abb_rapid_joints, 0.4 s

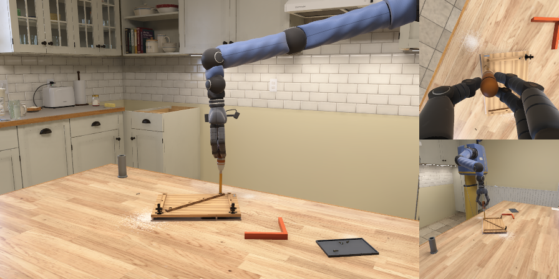R joints 56 62 -59 47 -79 -5 43, 733 -843 196, 5 11 -99, 89 44 10, 17, tips 0 -25 175, 15 19 177, -15 12 176. Torso joints 943. Base. Camera 1951 -83 523, -82 -54 -19, -55 83 0
MoveAbsJ [55.9,62.0,-58.5,46.9,-78.8,-4.8,42.7], vmax, fine, tool0;
g_MoveTo 17.2;
Set_thumb [0.0,-24.5,174.7];
Set_index [15.2,18.6,176.7];
Set_middle [-15.2,11.8,176.0];
Set_torso [942.7];
Set_base [0.0,0.0,0.0];

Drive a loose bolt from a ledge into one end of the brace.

MoveAbsJ [60.2,57.9,-61.4,39.7,-81.8,-7.4,40.7], vmax, fine, tool0;
g_MoveTo 2.6;
Set_thumb [0.0,-5.1,167.0];
Set_index [15.2,-3.6,167.6];
Set_middle [-15.2,5.1,172.9];
